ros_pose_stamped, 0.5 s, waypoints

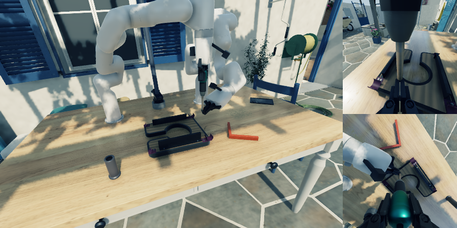R 443 142 317, 1 0 -100, 75 -66 1, 36. L 436 166 132, 25 -89 -38, -96 -27 0, 2. Camera 1072 -184 487, -86 22 -46, 29 95 -8
right_pose: {position: {x: 0.4432, y: 0.1419, z: 0.3166}, orientation: {x: 0.912, y: 0.410, z: 0.002, w: 0.003}}
right_gripper: {position: 0.0362}
left_pose: {position: {x: 0.4363, y: 0.1659, z: 0.1317}, orientation: {x: 0.662, y: -0.503, z: 0.442, w: 0.337}}
left_gripper: {position: 0.0019}

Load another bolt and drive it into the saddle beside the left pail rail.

right_pose: {position: {x: 0.4433, y: 0.1416, z: 0.3167}, orientation: {x: 0.886, y: 0.463, z: 0.002, w: 0.003}}
right_gripper: {position: 0.0000}
left_pose: {position: {x: 0.4362, y: 0.1661, z: 0.1321}, orientation: {x: 0.662, y: -0.503, z: 0.442, w: 0.337}}
left_gripper: {position: 0.0000}
